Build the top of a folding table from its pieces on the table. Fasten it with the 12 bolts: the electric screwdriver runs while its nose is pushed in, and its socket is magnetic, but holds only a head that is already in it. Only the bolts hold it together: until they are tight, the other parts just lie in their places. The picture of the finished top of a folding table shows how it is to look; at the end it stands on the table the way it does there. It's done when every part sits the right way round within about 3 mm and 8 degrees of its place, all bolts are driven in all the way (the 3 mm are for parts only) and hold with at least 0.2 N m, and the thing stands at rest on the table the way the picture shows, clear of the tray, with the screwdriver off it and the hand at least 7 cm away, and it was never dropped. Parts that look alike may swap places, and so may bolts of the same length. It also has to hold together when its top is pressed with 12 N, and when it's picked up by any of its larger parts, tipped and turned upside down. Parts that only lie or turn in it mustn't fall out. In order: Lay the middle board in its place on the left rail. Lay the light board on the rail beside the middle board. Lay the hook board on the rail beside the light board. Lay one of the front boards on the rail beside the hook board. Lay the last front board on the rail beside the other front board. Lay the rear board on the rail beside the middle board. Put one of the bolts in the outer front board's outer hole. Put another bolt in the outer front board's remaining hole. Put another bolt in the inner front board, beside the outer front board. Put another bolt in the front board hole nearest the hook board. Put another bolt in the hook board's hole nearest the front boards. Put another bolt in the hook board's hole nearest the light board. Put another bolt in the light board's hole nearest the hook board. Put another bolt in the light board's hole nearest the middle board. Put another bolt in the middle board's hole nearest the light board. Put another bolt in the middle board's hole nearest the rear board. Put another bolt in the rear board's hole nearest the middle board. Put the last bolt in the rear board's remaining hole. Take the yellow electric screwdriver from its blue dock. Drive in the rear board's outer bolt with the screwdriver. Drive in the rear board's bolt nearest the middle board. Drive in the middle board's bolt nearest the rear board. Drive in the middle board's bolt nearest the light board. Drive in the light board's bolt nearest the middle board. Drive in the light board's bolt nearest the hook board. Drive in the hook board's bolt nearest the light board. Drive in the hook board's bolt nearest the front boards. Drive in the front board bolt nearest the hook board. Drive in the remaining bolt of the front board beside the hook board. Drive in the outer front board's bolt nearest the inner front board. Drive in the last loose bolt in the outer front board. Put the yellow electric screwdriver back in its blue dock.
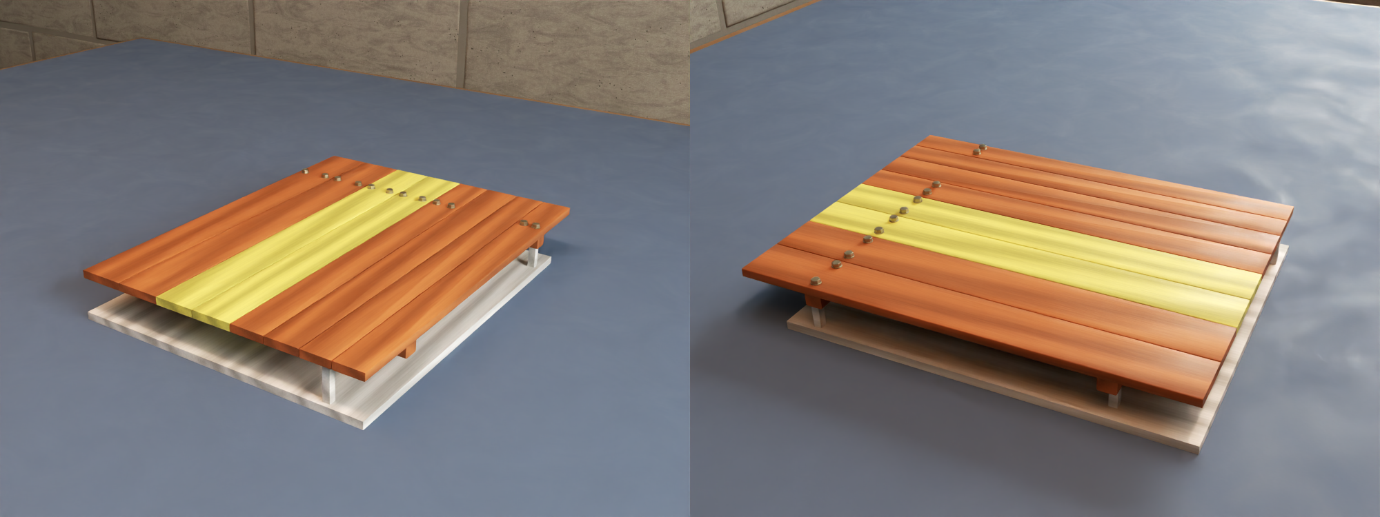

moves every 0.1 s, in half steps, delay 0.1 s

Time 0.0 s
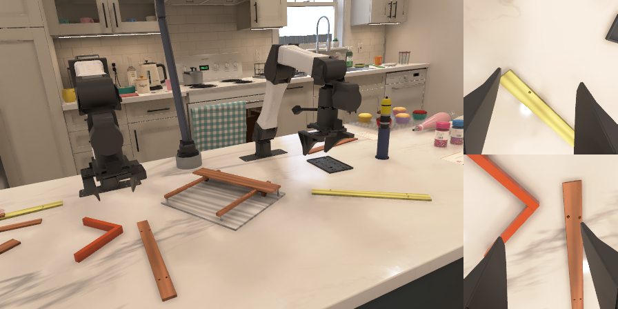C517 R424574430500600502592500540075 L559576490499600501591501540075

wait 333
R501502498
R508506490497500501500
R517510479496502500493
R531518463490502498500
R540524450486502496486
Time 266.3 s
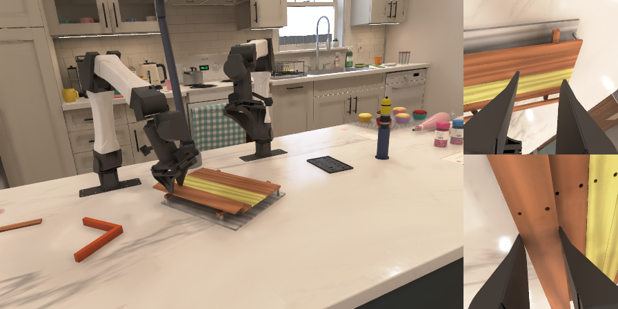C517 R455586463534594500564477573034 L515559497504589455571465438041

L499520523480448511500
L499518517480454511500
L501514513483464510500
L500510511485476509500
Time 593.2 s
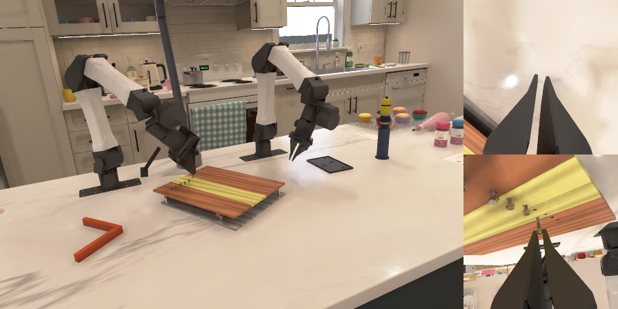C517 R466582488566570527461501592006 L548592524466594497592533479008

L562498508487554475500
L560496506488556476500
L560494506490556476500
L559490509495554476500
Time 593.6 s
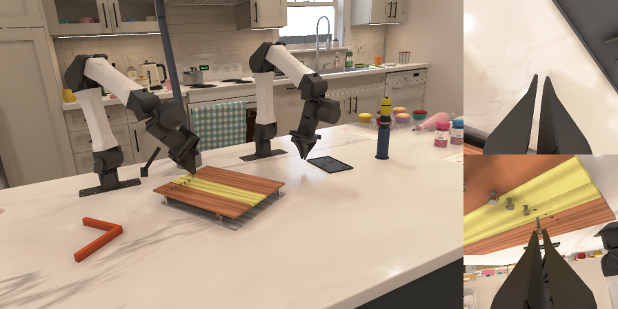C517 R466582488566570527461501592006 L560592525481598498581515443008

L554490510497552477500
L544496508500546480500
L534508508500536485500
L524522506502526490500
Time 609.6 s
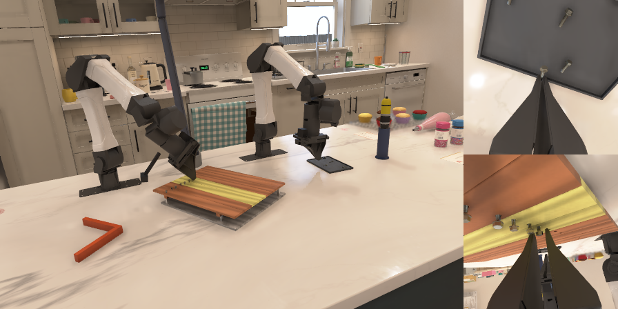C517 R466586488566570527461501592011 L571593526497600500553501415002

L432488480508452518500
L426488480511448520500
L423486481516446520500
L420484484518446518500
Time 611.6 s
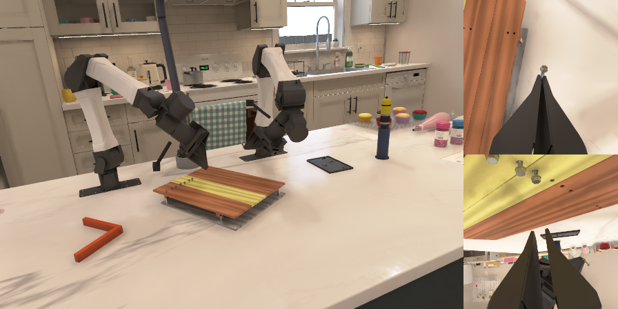C517 R478576490576564514477505597011 L505575511438575521555524580002

R577446545514524471500 L489510469527450518500
R567458541514518476500 L493508469528450520500
R558470533512514481500 L496508468530452521500
R549486523507508488500 L501506472528458520500
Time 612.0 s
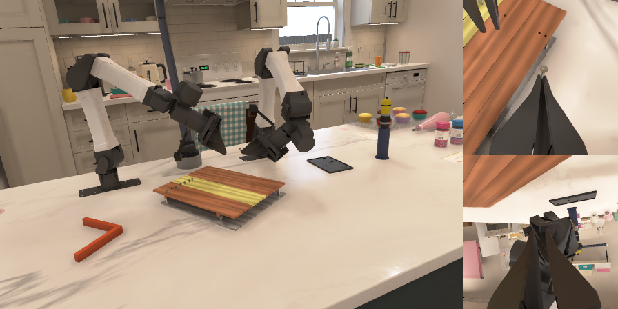C517 R493567498587549505494500600011 L502577505424564509522512597002

R540496514505504493503 L503506477523466518500
R529502508 L502504484516476513500
R522502505 L501504487511484509500
L500502494507492505500
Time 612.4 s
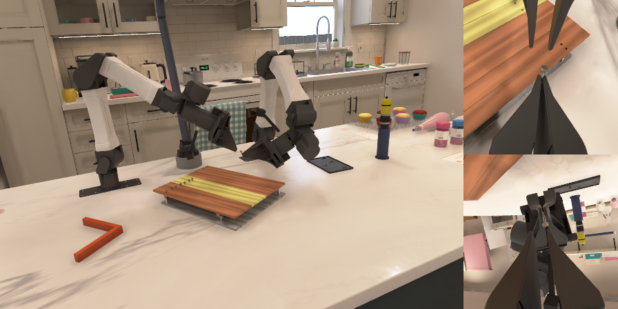C517 R500566502590544504498496600014 L502578500416554499498498600002

hold
hold
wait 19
R506498500499500497500
R508500501
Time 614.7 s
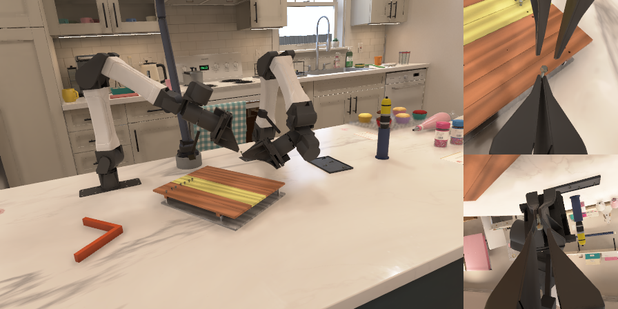C517 R501566502590544504498496600014 L502578499415552498495495600002

R511502500
R513506501
R513506501
R511502500499500497500
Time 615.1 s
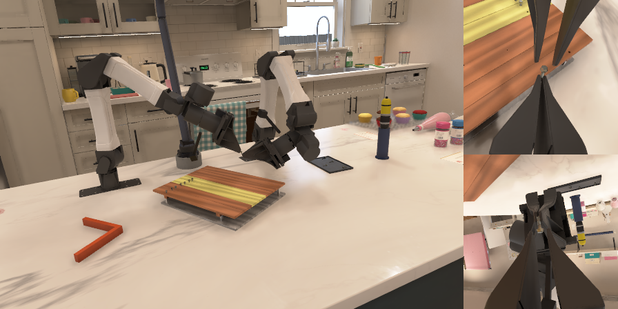C517 R503567502590544504498496600014 L502578499415552498495495600002

hold
hold
R504498502
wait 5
R502498501499500497497
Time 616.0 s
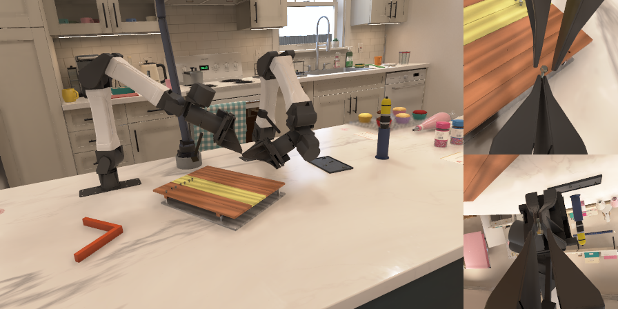C517 R504567502590543504497497600014 L502578499415552498495495600002

hold
R500500500500500500497
hold
R501500503500500500497
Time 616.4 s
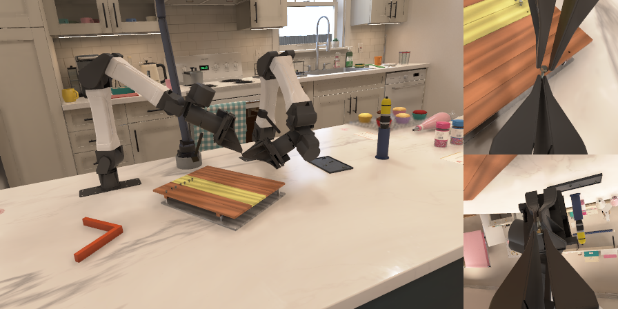C517 R504567501591542504498496600008 L502578499415552498495495600002

R501498503
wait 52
L501502498501498503514
L501502498501498503507
hold
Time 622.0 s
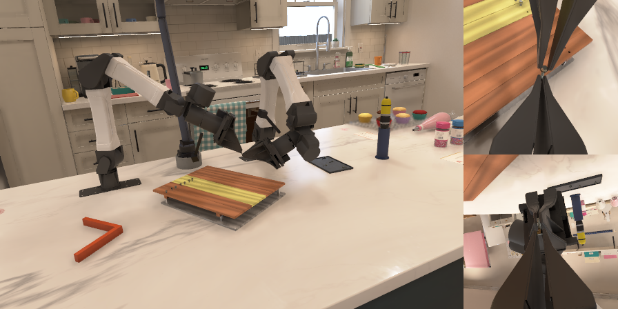C517 R504567502590542504498497600006 L502578499415552498495495600004

hold
R498496499 L504500500
R494494498 L511498500501500498500
R484492498498498499500 L518494503499502497500
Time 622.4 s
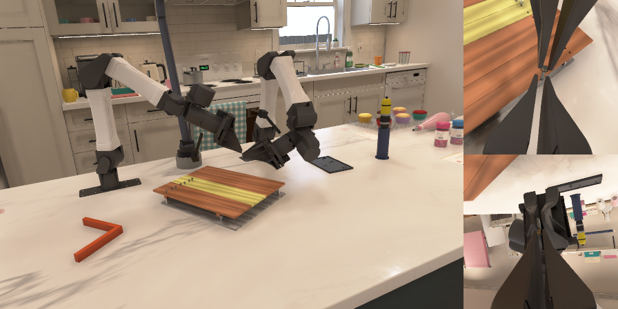C517 R504567501590542503498497600006 L502578499414552498494495600008

R471494492497496503500 L524492504494504498500
R457504484494492510500 L527492509485510494500
R442518478488486519500 L528492516476516490500
R426530476487478525500 L528498522467522486500
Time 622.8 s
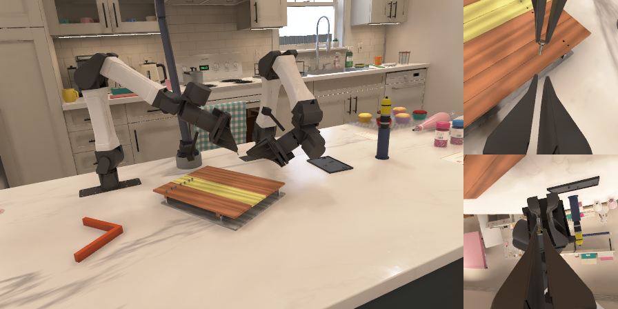C517 R499566500589545505495499600006 L507577500416554498497500600008

R412536472488472528500 L526506526459528483500
R406536472490470528500 L526514526456534482500
R406532476494470526500 L529518525456536482500
R415526486498472521500 L532520526456536480500
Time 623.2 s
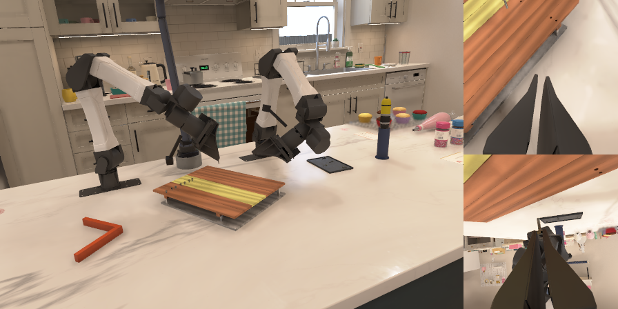C517 R483573494578560515478505597006 L511578506421562499517524596008

R429524494500478515500 L535520525456536480500
R450526496501484509500 L537522526456538480500
R471530492502492505500 L540524528459540479500
R488526493501496503500 L543524527461542479500
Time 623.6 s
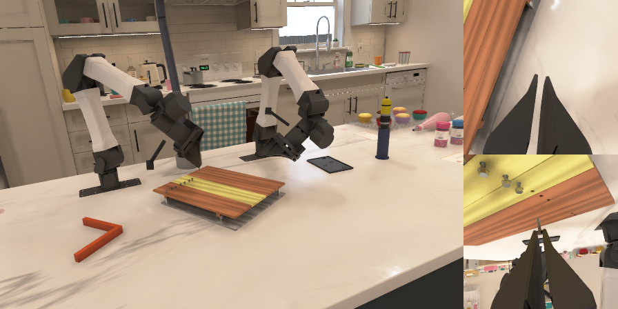C517 R469578492568569526462502593006 L518582511430571498544546577008

R495520496501498503500 L544524525463544480500
R498512499 L545522521465544479500
L546520519466544477500
L550518516466544477500
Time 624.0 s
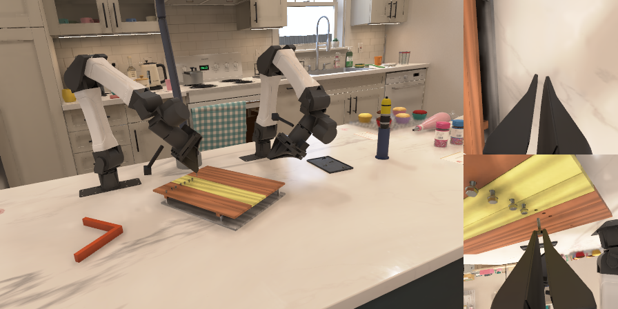C517 R468581491566569528461501592006 L526587515439580499570554547008

L552518515468546478500
L557516515470548479500
L556514517472548478500
L558512516475550477500
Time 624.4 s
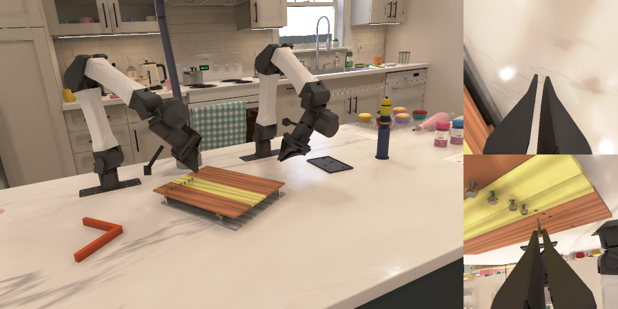C517 R468581491566570528461501592006 L537590519451587498587549510008

L558512511477550477500
L560510508479550478500
L560506508481552477500
L560502506483552478500
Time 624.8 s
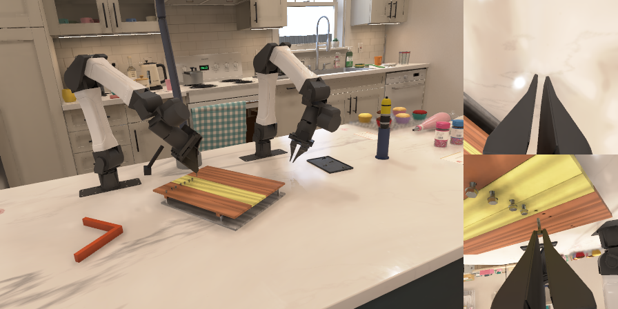C517 R468581491566570528461501592006 L548592521464593498590534473008

L560498506483552478500
L560496506488552478500
L559490503490554476500
L558488502492554477500
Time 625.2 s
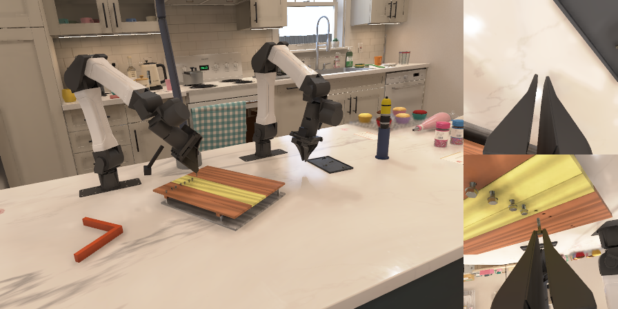C517 R468581491566570528461501592006 L560592522478598498577517439008

L557484504494554478500
L553488503496550479500
L544498499499544482500
L531512498502534486500
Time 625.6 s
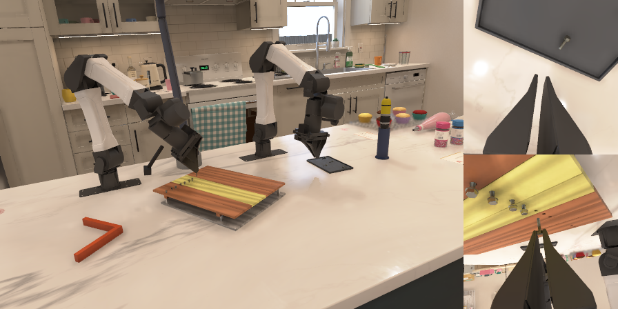C517 R468581491566570528461501592006 L571590522492600500551504414008

L518522499502524490500
L510526502502514496500
L507524503
L506516502
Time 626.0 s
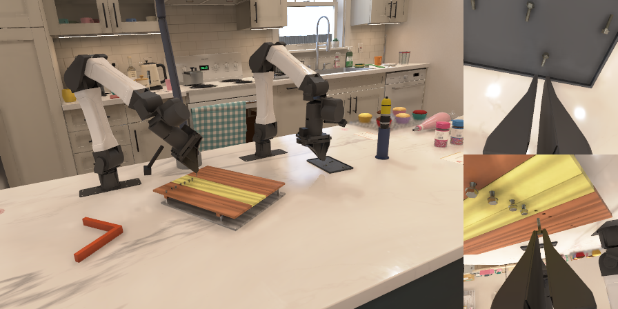C517 R468581491566570528461501592006 L575593522499600501535501406008

hold
L501504503
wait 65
R501504498 L500506500
R503502499 L498508499
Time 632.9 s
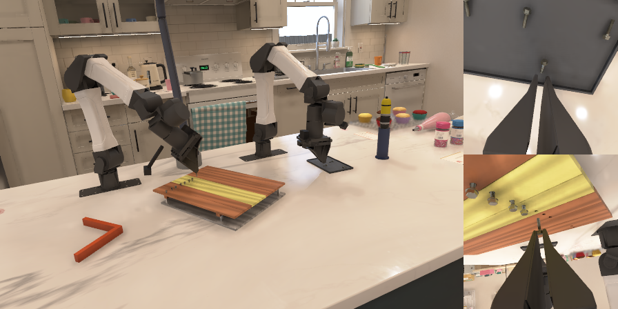C517 R468582491566570528461501592006 L576595522499600501534501406008

R503504499 L499512502
R502506496 L499516502
R501506498 L499516502501500498500
R500508500 L500514500
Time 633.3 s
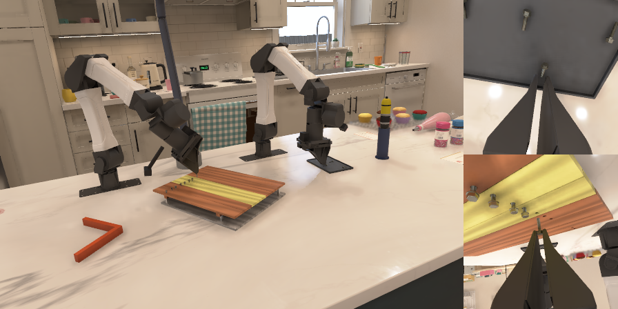C517 R468582491566570528461501592006 L575597522499600501534501406008

R498510499 L500512500
R498510499 L501510498
R497510501
L500506500
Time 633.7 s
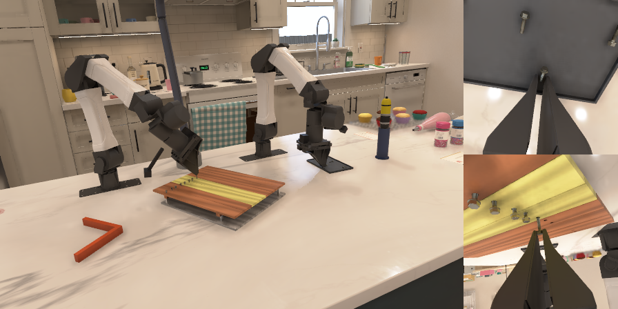C517 R468583491566570528461501592006 L575598522500600501534501406008

R500508500
R500508500
hold
hold
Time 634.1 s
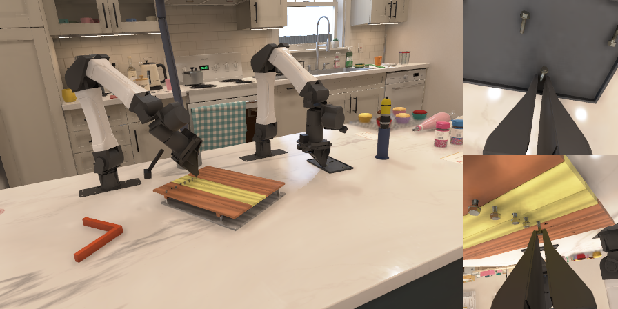C517 R468584491566570528461501592006 L575598522500600501534501406008

hold
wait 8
L500506500502500501497
R500504500
R502506501
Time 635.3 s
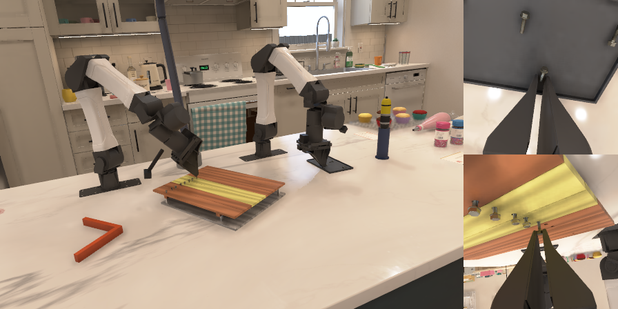C517 R468584491566570528461501592006 L576598522500600501534501406002

hold
R500506500 L500506500500500500497
hold
R500504500500500500505
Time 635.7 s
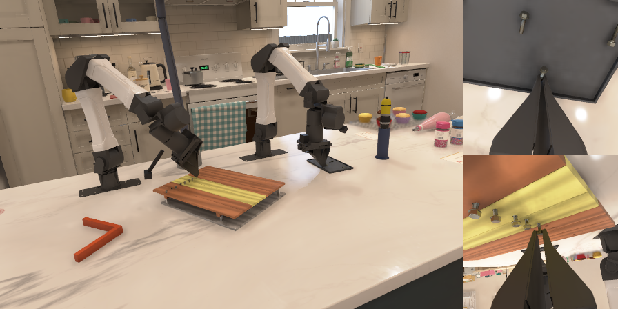C517 R468585491566570528460501592006 L576598522500600501534501406001

L498506499502500501507
hold
hold
hold
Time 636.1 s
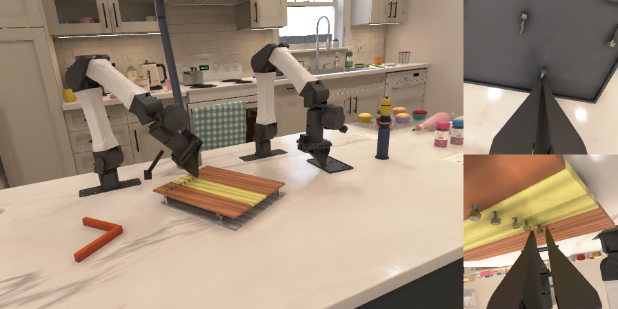C517 R468585491566570528460501592011 L575598522500600501534501406002

hold
hold
hold
hold
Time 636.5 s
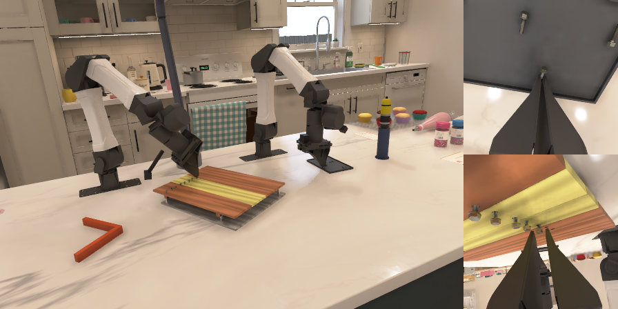C517 R468585491566570528460501592011 L576598522500600501534501406002

hold
hold
hold
hold
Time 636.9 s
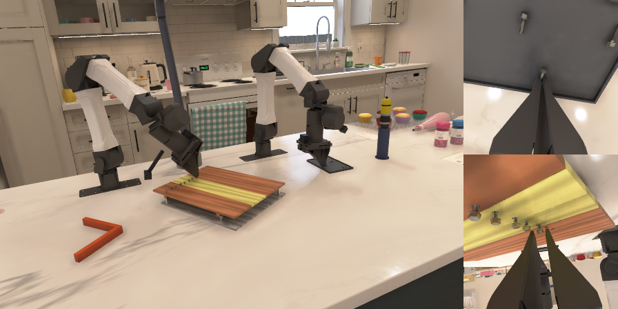C517 R468585491566570528460501592011 L576598522500600501534501406002

hold
hold
hold
hold
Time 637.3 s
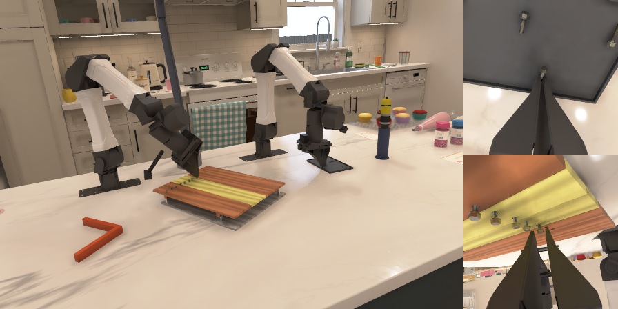C517 R468585491566570528460501592011 L576598522500600501534501406002

hold
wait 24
L501494498500500500500
L499482497
L494472493497496501500
